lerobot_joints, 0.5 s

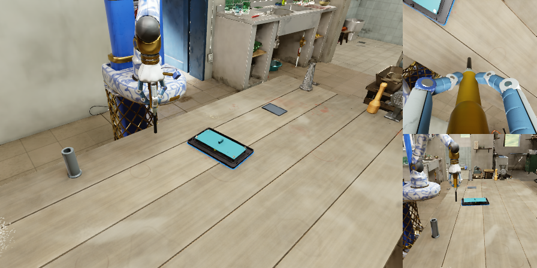R joints 5 18 -28 109 10 55 46, 423 -202 233, 0 0 -100, 10 -99 0, 22, tips 0 -21 146, 16 9 146, -16 8 146. Torso joints 531. Base. Camera 1153 -641 679, -60 56 -57, 66 75 4
{"j1.pos": 5.3, "j2.pos": 18.3, "j3.pos": -28.0, "j4.pos": 109.2, "j5.pos": 10.0, "j6.pos": 54.9, "j7.pos": 46.1, "grip.pos": 15, "thumb_x.pos": 0.0, "thumb_y.pos": -21.0, "thumb_z.pos": 146.4, "index_x.pos": 15.8, "index_y.pos": 8.9, "index_z.pos": 146.2, "middle_x.pos": -15.6, "middle_y.pos": 8.3, "middle_z.pos": 145.9, "t1.pos": 530.5, "forward.pos": 0.0, "left.pos": 0.0, "turn_left.pos": 0.0}

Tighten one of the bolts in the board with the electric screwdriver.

{"j1.pos": -6.3, "j2.pos": 18.2, "j3.pos": -23.0, "j4.pos": 112.9, "j5.pos": 9.2, "j6.pos": 50.8, "j7.pos": 58.3, "grip.pos": 19, "thumb_x.pos": 0.0, "thumb_y.pos": 13.5, "thumb_z.pos": 123.9, "index_x.pos": -20.4, "index_y.pos": -16.9, "index_z.pos": 112.1, "middle_x.pos": 20.6, "middle_y.pos": -15.9, "middle_z.pos": 112.0, "t1.pos": 530.6, "forward.pos": 0.0, "left.pos": 0.0, "turn_left.pos": 0.0}
